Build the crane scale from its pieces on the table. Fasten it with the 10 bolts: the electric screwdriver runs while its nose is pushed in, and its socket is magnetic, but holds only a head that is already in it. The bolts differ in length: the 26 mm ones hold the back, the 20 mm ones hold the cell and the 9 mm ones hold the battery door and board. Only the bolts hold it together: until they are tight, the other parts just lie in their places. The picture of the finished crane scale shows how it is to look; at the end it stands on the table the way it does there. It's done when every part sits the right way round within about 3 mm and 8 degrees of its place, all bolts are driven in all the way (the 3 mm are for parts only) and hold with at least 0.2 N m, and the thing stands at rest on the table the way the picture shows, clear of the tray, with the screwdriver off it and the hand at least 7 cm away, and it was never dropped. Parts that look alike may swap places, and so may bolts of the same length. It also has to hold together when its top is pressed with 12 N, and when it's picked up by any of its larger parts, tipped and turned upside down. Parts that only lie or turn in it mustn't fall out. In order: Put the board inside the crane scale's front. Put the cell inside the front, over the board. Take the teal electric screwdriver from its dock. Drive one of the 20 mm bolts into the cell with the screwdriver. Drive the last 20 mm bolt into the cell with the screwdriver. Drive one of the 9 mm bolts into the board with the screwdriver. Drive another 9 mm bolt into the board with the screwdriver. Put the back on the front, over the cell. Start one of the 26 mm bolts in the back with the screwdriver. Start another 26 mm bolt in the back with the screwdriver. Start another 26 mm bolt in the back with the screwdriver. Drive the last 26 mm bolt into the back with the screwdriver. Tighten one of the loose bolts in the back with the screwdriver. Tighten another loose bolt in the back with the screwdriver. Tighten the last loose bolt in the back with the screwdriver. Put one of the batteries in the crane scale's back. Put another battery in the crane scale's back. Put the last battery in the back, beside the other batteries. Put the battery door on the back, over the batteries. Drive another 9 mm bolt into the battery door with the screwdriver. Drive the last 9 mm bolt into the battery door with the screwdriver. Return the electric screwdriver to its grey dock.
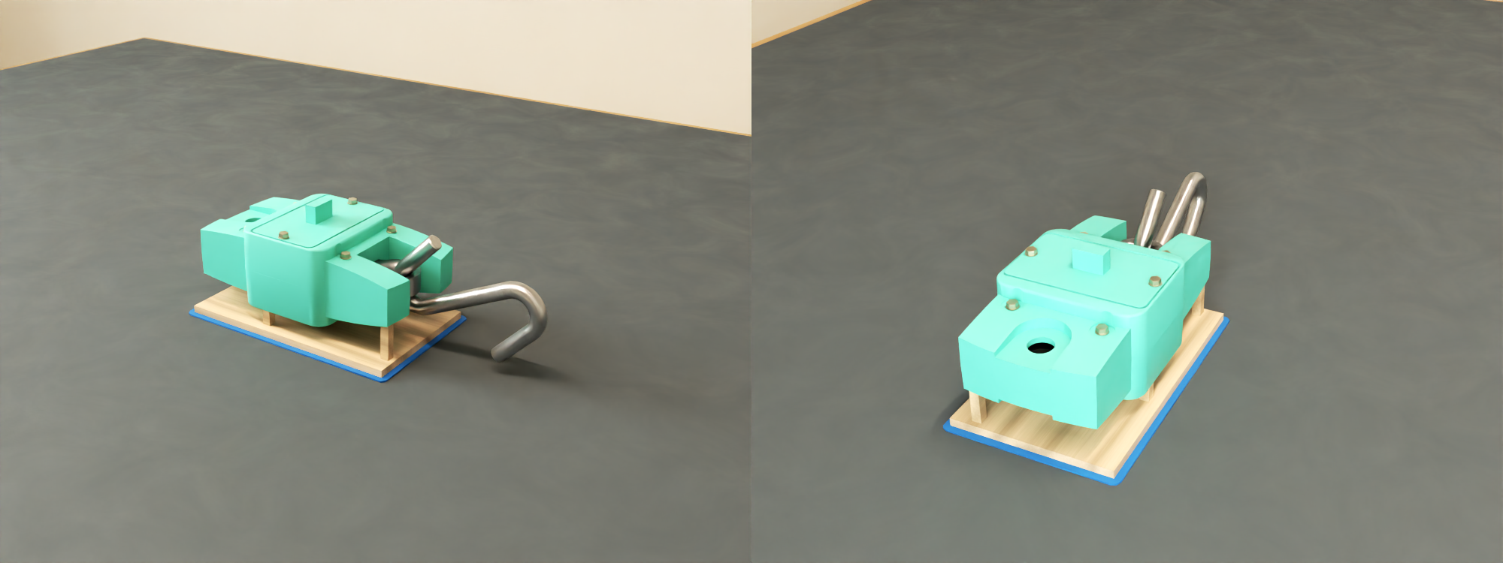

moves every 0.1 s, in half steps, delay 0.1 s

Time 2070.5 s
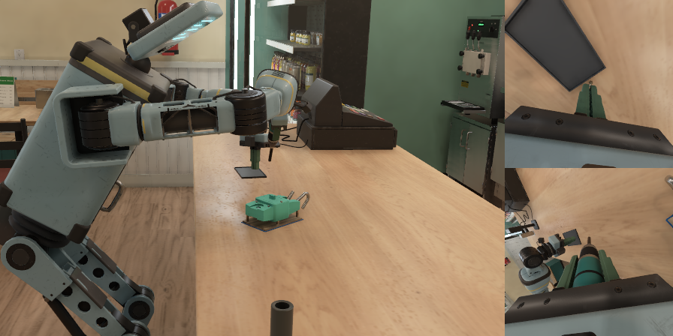C515 R521586687497577564507564423036e499553580 L507634753501599488585492448002e432568775

L508492469487416515500
L508490469487416515500e508494498
L508488469487416517500
L508486469487416519500
L506490470485418521500
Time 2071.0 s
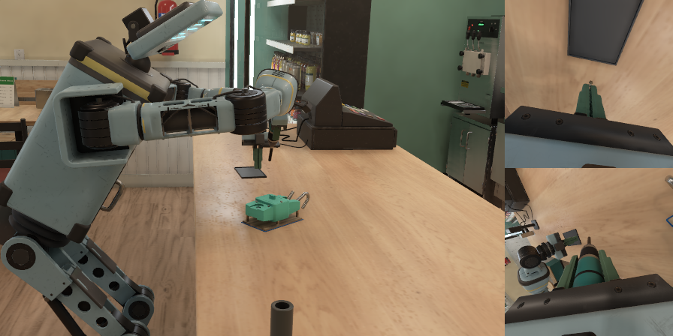C515 R521586687497577564507564423036e499552580 L510631745502597477596504526002e434568774

L508490469485418523500
L508488469486418525500
L506490470486418527500e508496498
L504492472486420529500
L506490470486420531500
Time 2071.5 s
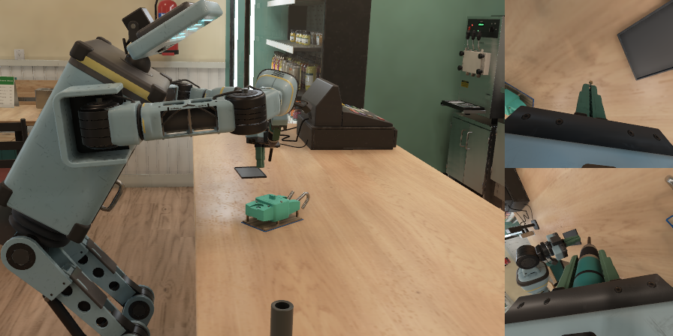C515 R521586687497577564507564423036e499552580 L512628736503594465539531587002e436568773

L508492467484420533500
L508490467484422533500
L508488469484424535500e508494498
L506488472486424537500
L506488474486424539500
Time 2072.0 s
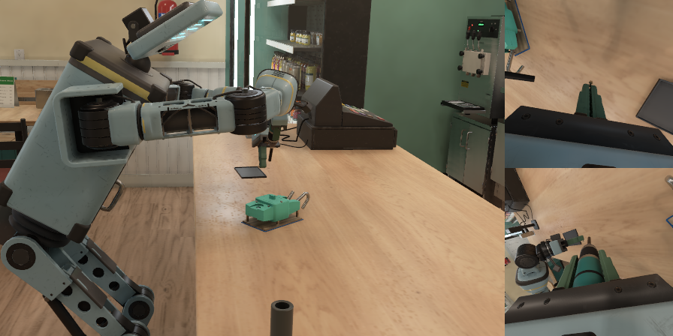C515 R521587687497577564507564423036e499552580 L515625728504589454460543581002e438568772

L506490472485426541500
L506490470483426543500
L506490470485428545500
L506488470485432543500e508492498
L504488474486440539500
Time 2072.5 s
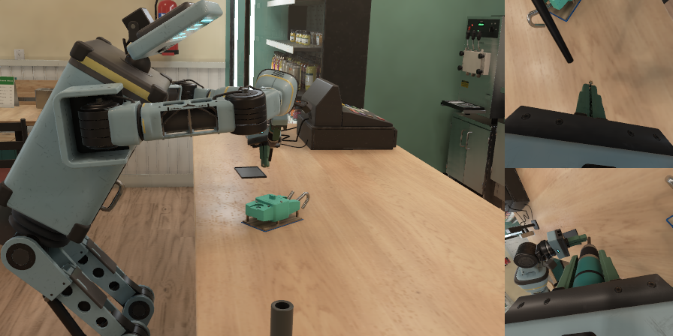C515 R521587687497577564507564423036e499552580 L516623721504584446409526532002e440569771

L503490482490452533500
L501496488491468523500
L502498494495480514500
L500498498498490506500
hold
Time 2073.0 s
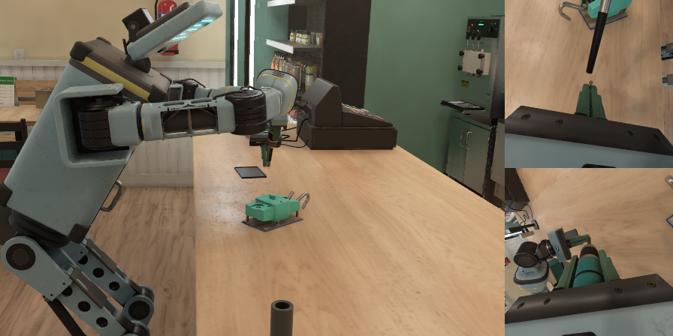C515 R521586687497577564507564423036e499552580 L517621716505580440400500492002e441567771

hold
hold
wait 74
R498500502
R494504504
R493506508
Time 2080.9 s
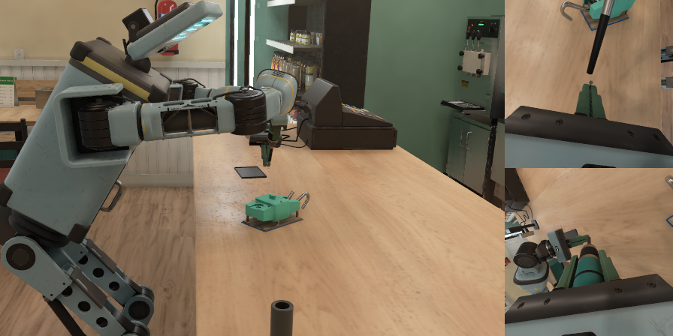C515 R521587687497577564507564423036e499553580 L517620716506580440400500491002e441567771

R493506510
R495506508
R496504506
R498502502502500500500
hold
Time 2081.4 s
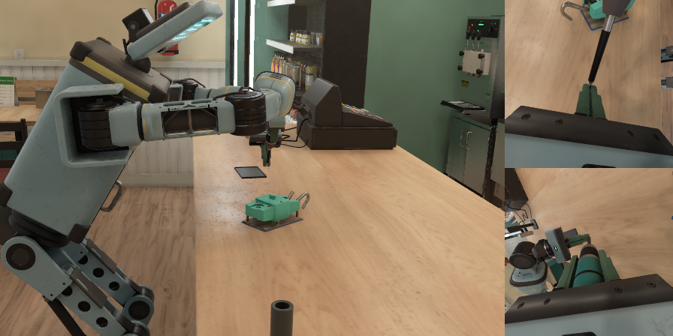C515 R520589690497577564507564423036e498553582 L517621716506580440400500491002e441567771

R500498500
L500498500
hold
hold
hold
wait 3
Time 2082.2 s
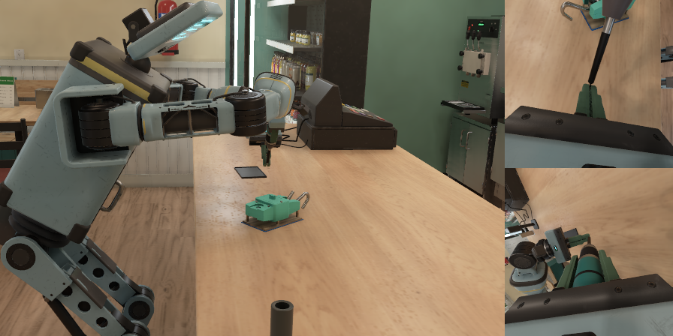C515 R520589690497577564507564424036e498554582 L517620716506580440400500491002e441567771

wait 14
R500498498
R500496496
R500496496
hold
R498498500
R498500502
hold
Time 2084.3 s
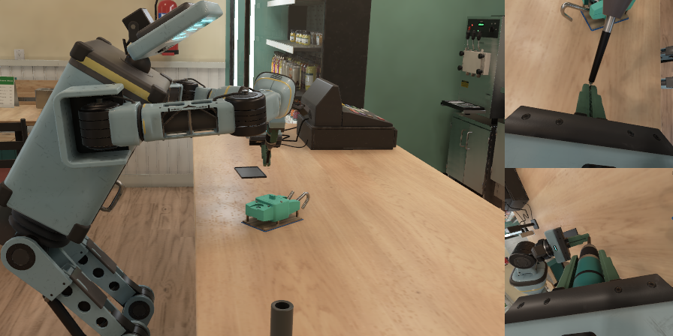C515 R520589689497577564507564424036e499554581 L517620716506580440400500491002e441567771

hold
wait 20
R500498500
R500500502
R500504504
R498508506
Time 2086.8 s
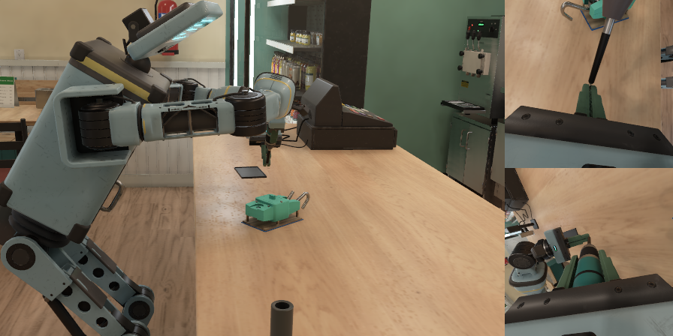C515 R520589690497577564507564423036e499554581 L517620716506580440400500491002e441567771

R499510508
hold
R498506506 L500496496498500500500
R498506506
R498506506
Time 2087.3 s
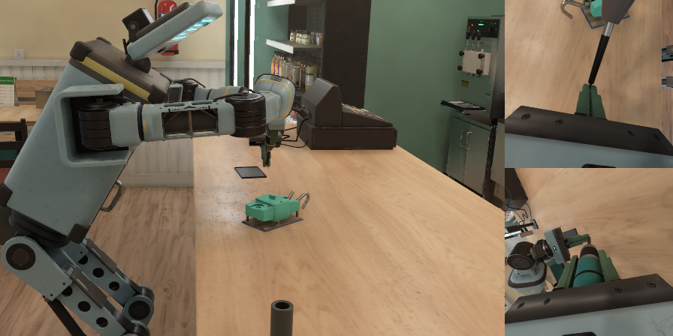C515 R520591691497577564507564423036e498555583 L517621716505580441400500491002e440567771

R500504506 L502494494
hold
R500502506
R498500502
R500494496
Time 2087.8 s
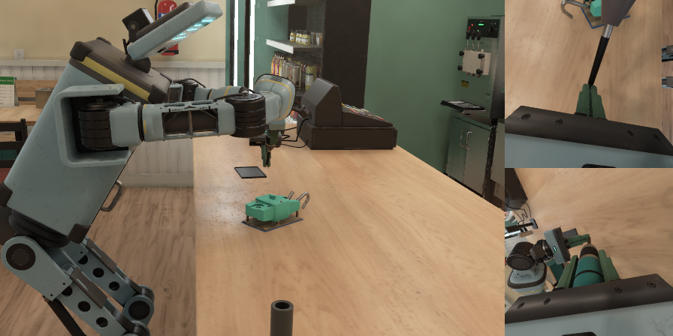C515 R520591691496577564507564423036e498555583 L517621716505580441400500491001e441567771

R500494492
R500496494
hold
hold
R500498500
hold
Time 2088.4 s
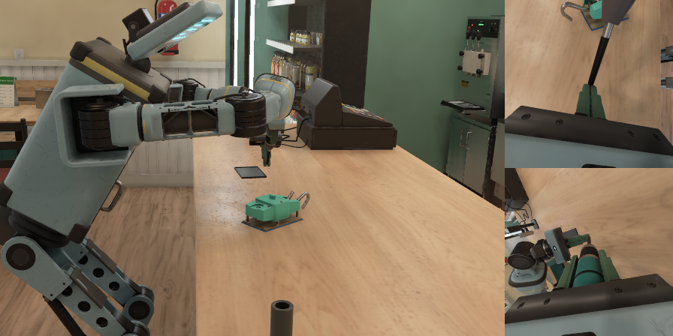C515 R520590690497577564507564424036e499554582 L517620716505580440400500491001e441567771

hold
hold
hold
hold
hold
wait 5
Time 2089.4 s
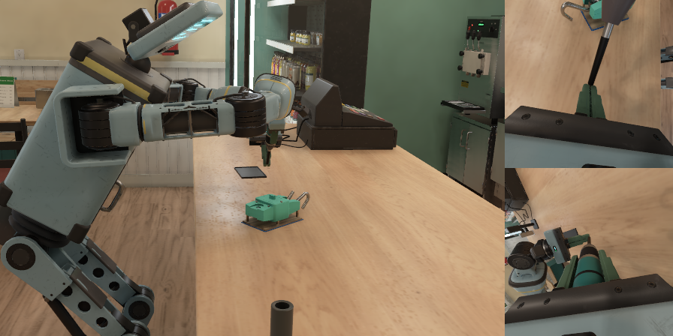C515 R520590690497577564507564424036e499554582 L517620716505580440400500491001e441567771

hold
hold
hold
hold
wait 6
R500500500
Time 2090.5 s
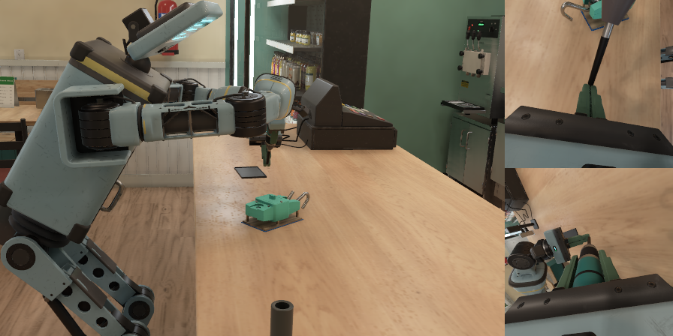C515 R520590690497577564507564424036e499554582 L517620716505580440400500491001e441567771

R498502502
R498506504
R498506506
R498506506
R496506506
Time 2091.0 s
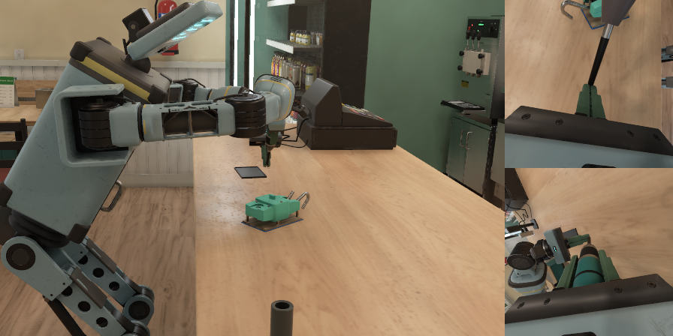C515 R520591691497577564507564424036e498555582 L517621716505580441400500491001e441567771

R496506506
L500494496
R498504504
R500504504
R500504506
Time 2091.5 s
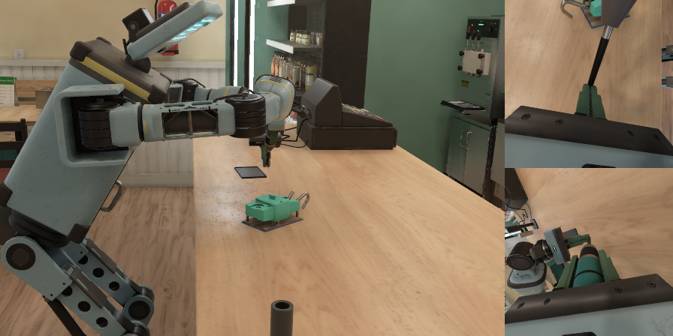C515 R520591691496577564507564424036e498555583 L517621716505580441400500490002e441567771

R498502504
R498494496
R497488490
R500492492
hold
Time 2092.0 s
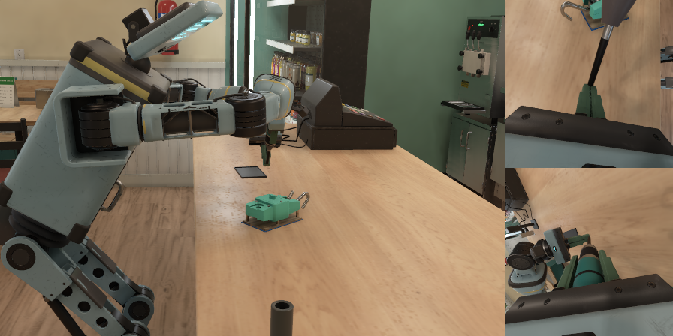C515 R519590690497577564507564424036e498555582 L517620716505580440400500491001e441567771

R500496498
R500496498498500500500
hold
hold
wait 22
L500504502500500500514
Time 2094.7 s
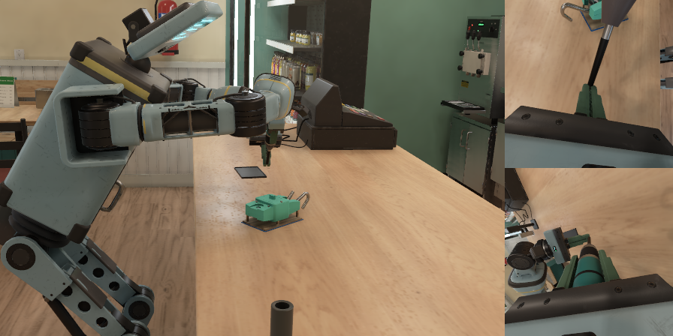C515 R519590691497577564507564424036e498554582 L517620715505580440400500491002e441567771

L500504502500500500508
hold
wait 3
R498498500502500500500
hold
hold
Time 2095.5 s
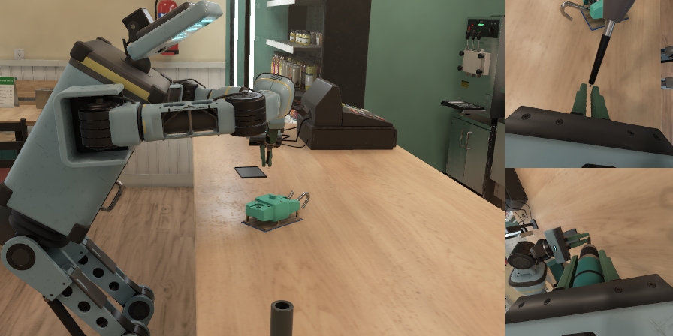C515 R519590690497577564507564423036e498554582 L517621716505580440400500491009e441568771

L500498500
L500496500
R500496498 L498490504
R502494496 L497484510
R502490494 L497480514
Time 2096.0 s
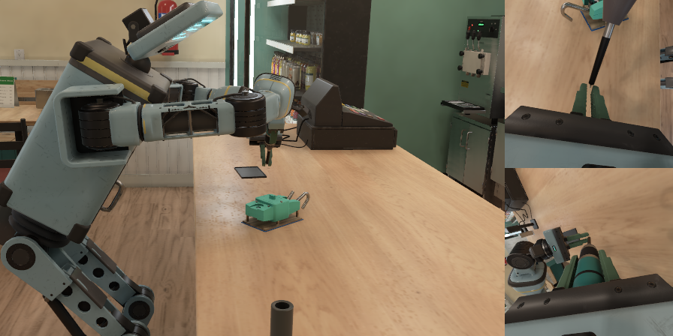C515 R519590690497577564507564423036e499554582 L517620716505580440400500491009e440567771

R501488490500500500500 L497478514
R499486478494500500500 L499482512
R496486460486500499500 L499488510
R494488436474500498500
R491492414462500496500
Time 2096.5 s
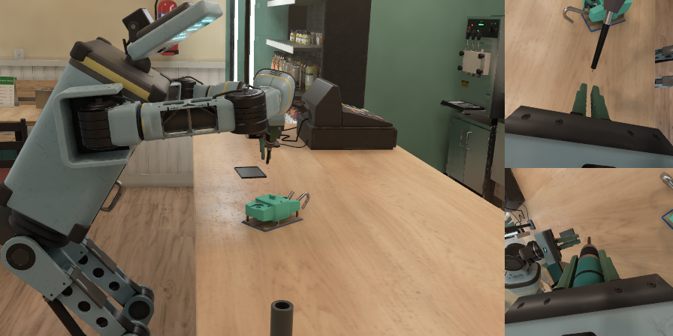C515 R519587685497580560507560420036e499551579 L516615720505580440400500491009e439566772

R486492399454500495500
R481492391450500495500e488438475 L500500500
R479490395452500497500
R482490407454500497500
R488496429464500498500
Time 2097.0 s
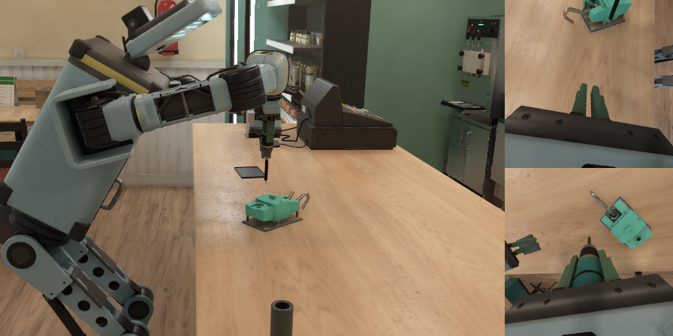C515 R515585658501598522509522403036e496536572 L516614720506580440400500491009e439564772

R493496450476500499500
R496500472486500499500
R497502490
R498502498
hold
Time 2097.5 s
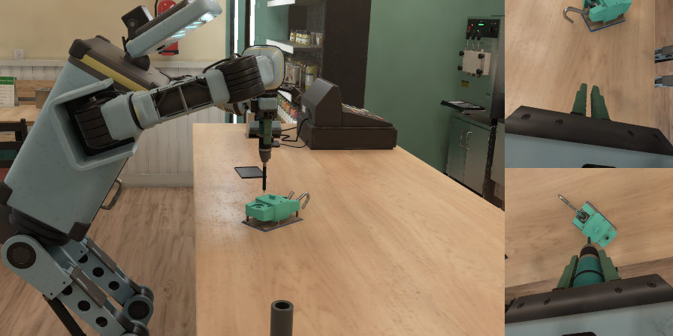C515 R513585647503600502509501400036e495532571 L516615720505580440400500491009e439565772

hold
hold
hold
hold
hold
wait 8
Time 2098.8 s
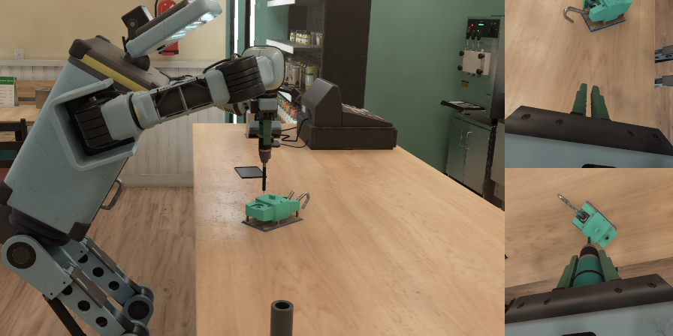C515 R513585647503600502509501400036e495532570 L516615720505580440400500491009e439565772

hold
hold
hold
hold
hold
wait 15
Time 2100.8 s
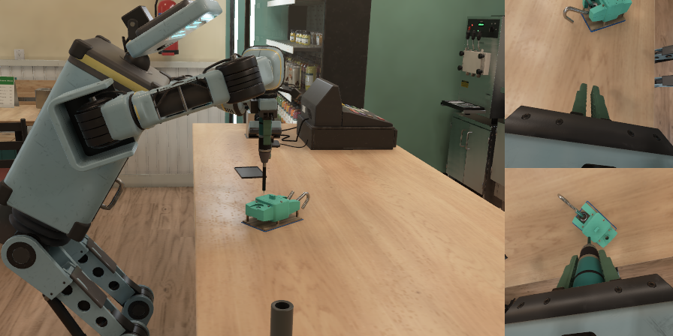C515 R513585647503600502509501400036e495532570 L516615720505580440400500491009e439565772

hold
hold
hold
hold
hold
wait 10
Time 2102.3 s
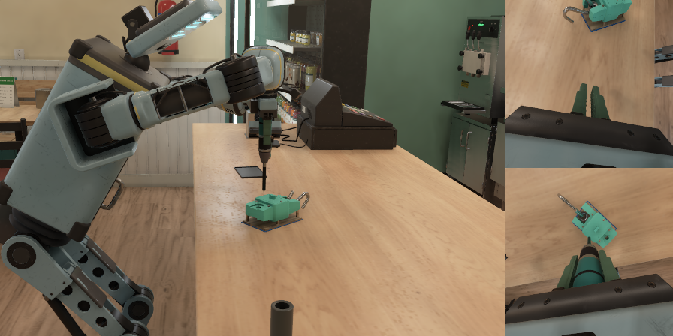C515 R513585647503600502509501400036e495532570 L516615720505580440400500491009e439565772

hold
hold
hold
hold
hold
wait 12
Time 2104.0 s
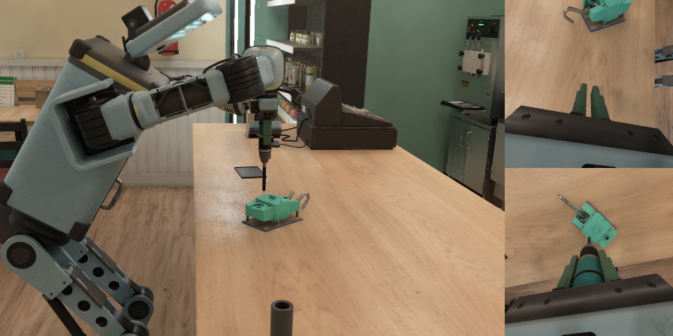C515 R513585647503600502509501400036e495532570 L516615720505580440400500491009e439565772

hold
hold
hold
hold
hold
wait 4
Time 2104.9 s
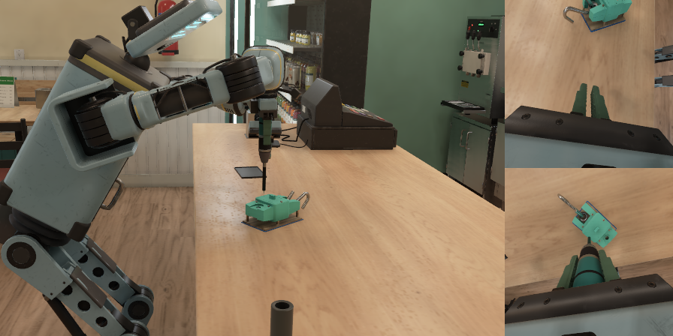C515 R513585647503600502509501400036e495532570 L516615720505580440400500491009e439565772

hold
hold
hold
hold
hold
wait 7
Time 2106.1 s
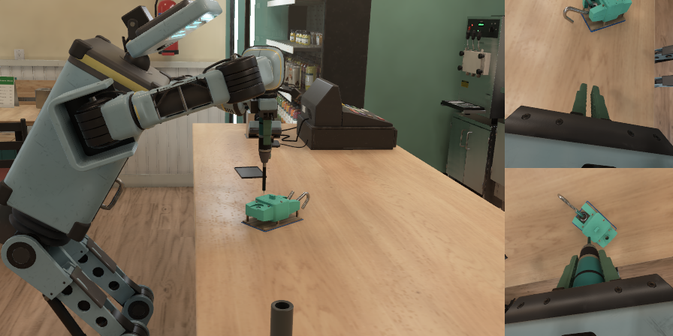C515 R513585647503600502509501400036e495532570 L516615720505580440400500491009e439565772

hold
hold
hold
hold
hold
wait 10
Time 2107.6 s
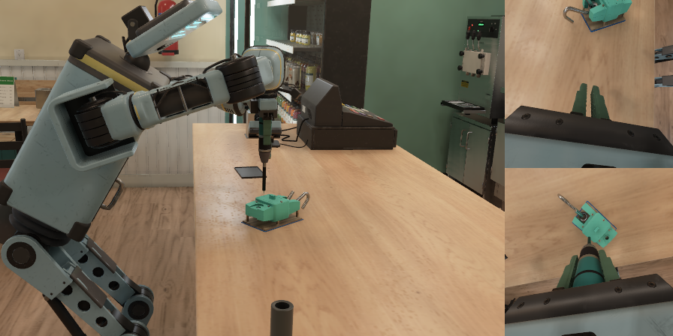C515 R513585647503600502509501400036e495532570 L516615720505580440400500491009e439565772

hold
hold
hold
hold
hold
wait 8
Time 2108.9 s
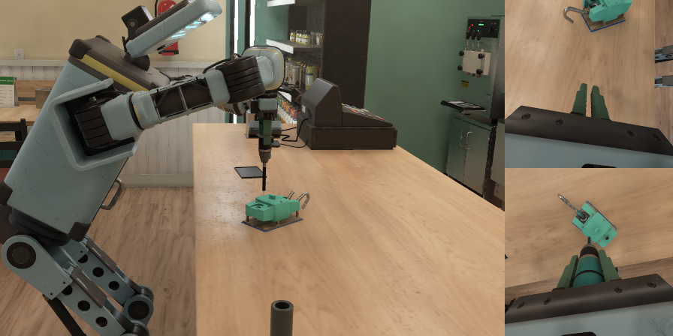C515 R513585647503600502509501400036e495532570 L516615720505580440400500491009e439565772

hold
hold
hold
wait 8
R498500498
R500502498
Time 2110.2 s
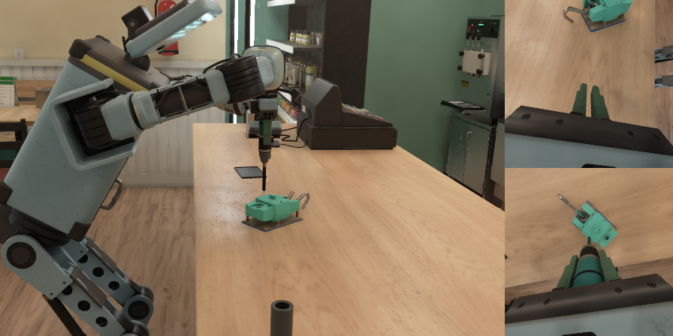C515 R513585646503600502509501400036e495532570 L516615720505580440400500491009e439565772

R500504498
R500506498
R498506500
R498502500
R500500502
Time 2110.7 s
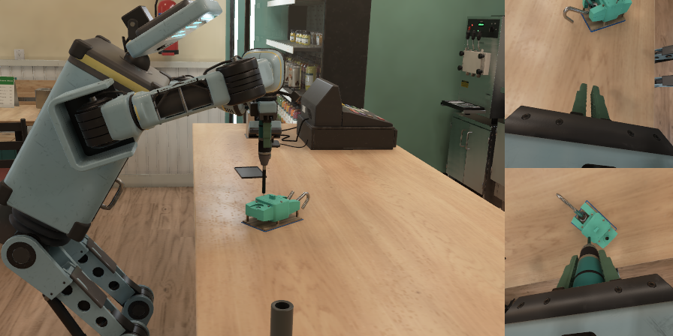C515 R513587646503600502509501400036e495533570 L516615720505580440400500491009e439565772

R500502502
R500502500
hold
hold
hold
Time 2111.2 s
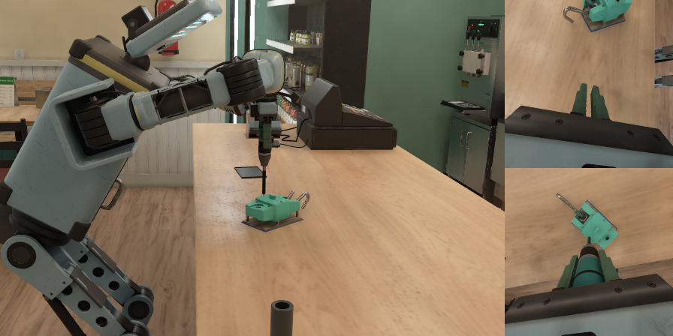C515 R513588646503600502509502400036e495534570 L516615720505580440400500491009e439565772

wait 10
R500500500
R500504500
R500506500
R500504500
R500504500
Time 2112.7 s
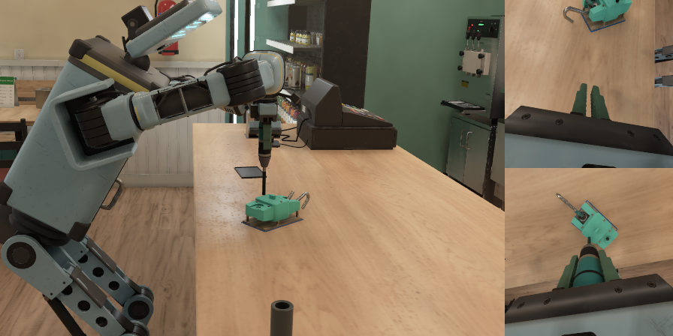C515 R513589646503600502509501400036e496534570 L516615720505580440400500491009e439565772

R498506500
hold
R500504498
Re498496500
hold
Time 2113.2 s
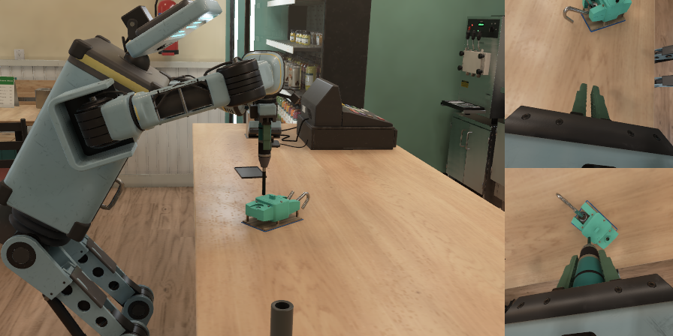C515 R513589646503600502509502400036e496534570 L516615720505580440400500491009e439565772

hold
hold
R500506498
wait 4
R500504500
hold
hold
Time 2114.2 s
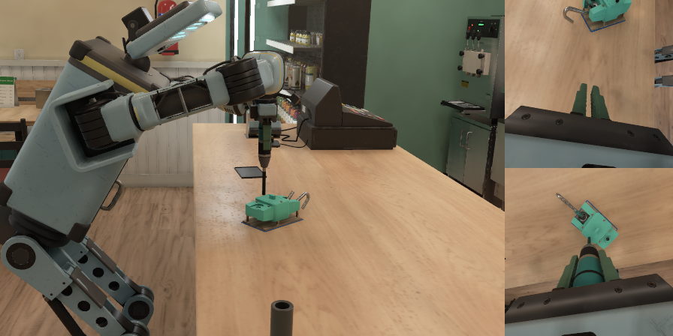C515 R513589646503600502509502400036e495533570 L516615720505580440400500491009e439565772

hold
R500506498
hold
R500508498
hold
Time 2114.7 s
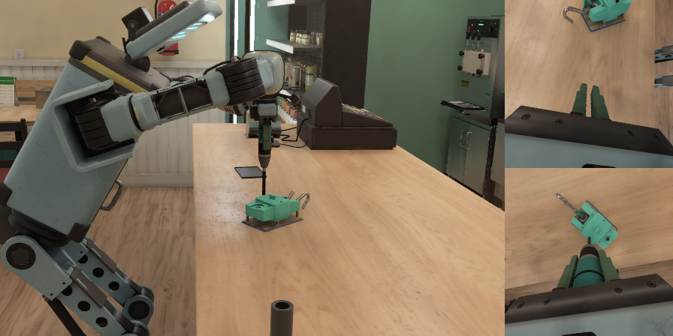C515 R513589646503600502509502400036e495534570 L516615720505580440400500491009e439565772

hold
hold
hold
hold
hold
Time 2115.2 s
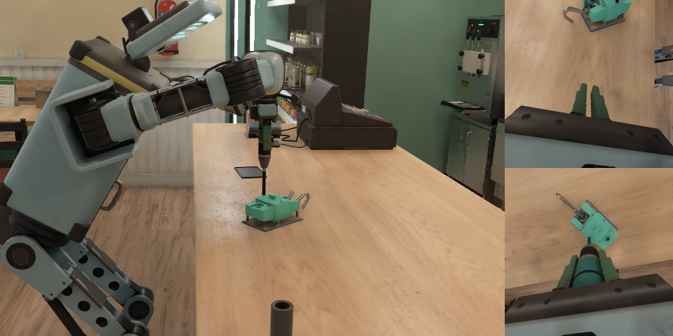C515 R513589646503600502509502400036e495534570 L516615720505580440400500491009e439565772

R500508498
hold
hold
hold
hold
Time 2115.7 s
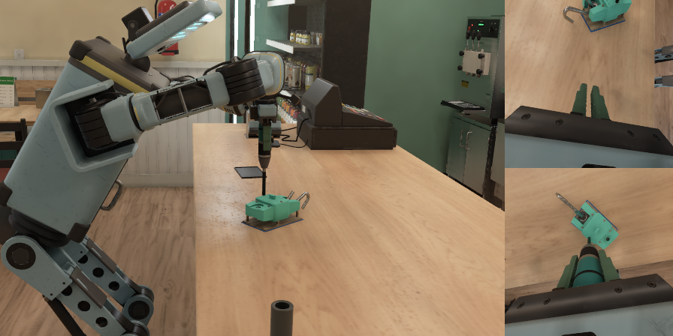C515 R513589646503600502509502400036e495534570 L516615720505580440400500491009e439565772

hold
hold
hold
hold
hold
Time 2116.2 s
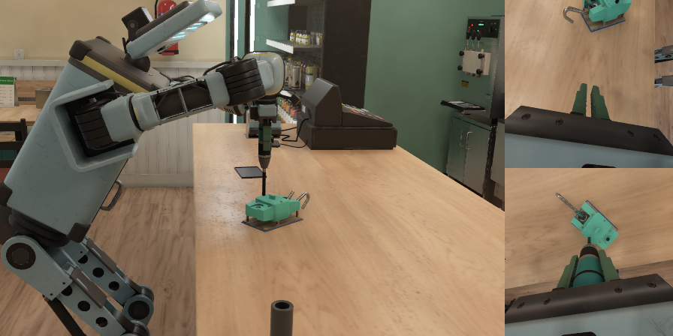C515 R513589646503600502509502400036e495534570 L516615720505580440400500491009e439565772

hold
R498506498
hold
hold
hold
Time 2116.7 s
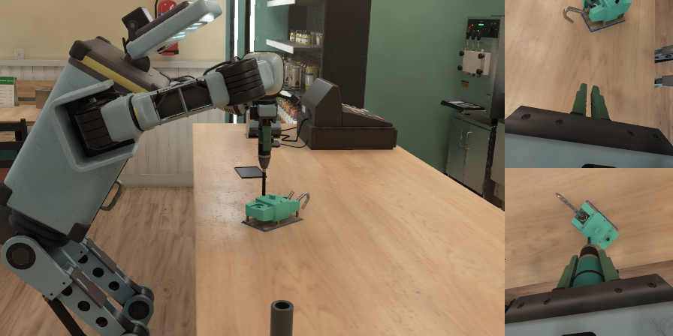C515 R513589646503600502509502400036e495534569 L516615720505580440400500491009e439565772

R500508498
hold
hold
R500506500
hold
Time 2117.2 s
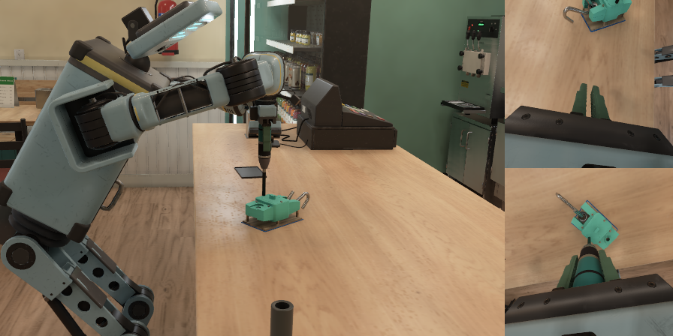C515 R513590646503600502509502400036e495534569 L516615720505580440400500491009e439565772

R500506498
hold
hold
hold
hold
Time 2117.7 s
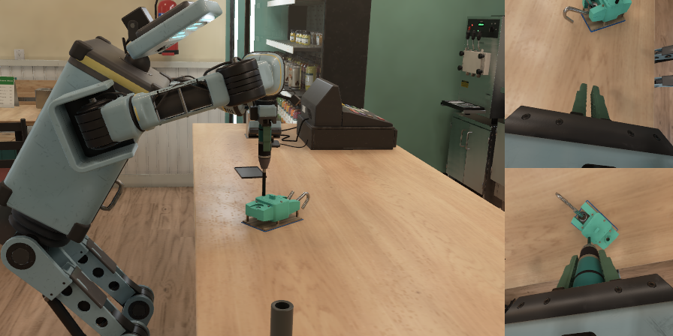C515 R513590646503600502509502400036e495534570 L516615720505580440400500491009e439565772

hold
hold
hold
hold
hold
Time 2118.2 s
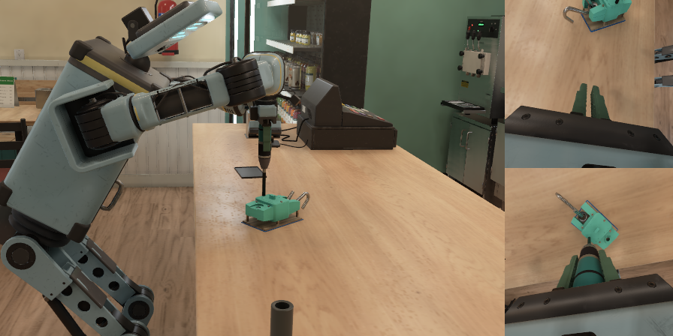C515 R513590646503600502509502400036e495534570 L516615720505580440400500491009e439565772

hold
hold
hold
hold
hold
